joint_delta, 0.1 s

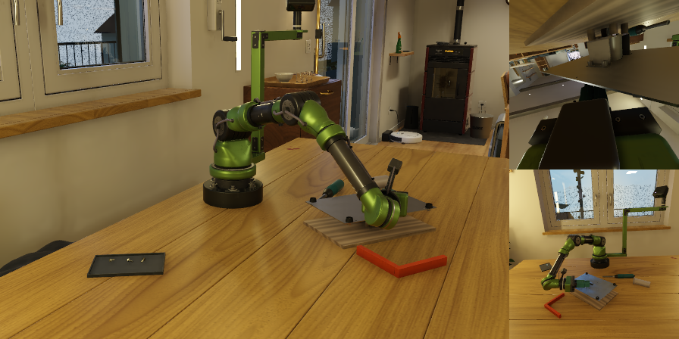R joints 31 69 3 60 -5 147 -18, 447 -59 853, -17 97 -14, -98 -18 0, 6. Camera 716 -1305 1244, -43 87 -26, 90 45 1

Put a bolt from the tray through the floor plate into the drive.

R500503500499501499500494
